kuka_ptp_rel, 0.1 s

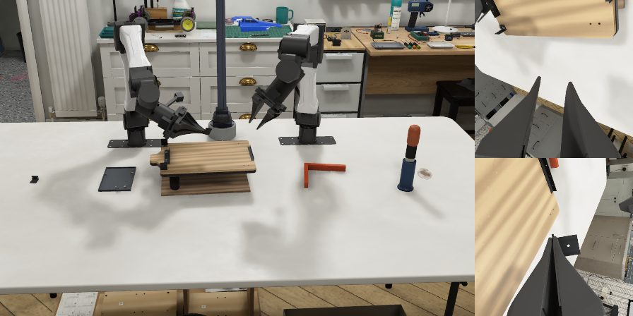R joints 15 -3 122 19 40 48, 343 -67 170, 22 86 -47, 8 46 88, 1. L joints 18 21 64 72 57 2, 408 85 217, 14 -62 -77, 44 73 -52, 26. Camera 1876 -40 835, -90 5 -44, 5 100 0

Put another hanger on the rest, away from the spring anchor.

R: GRIP(0.0)
L: PTP_REL {A1 3.33, A2 0.90, A3 -1.10, A4 0.22, A5 0.61, A6 -3.39}
L: GRIP(21.8)
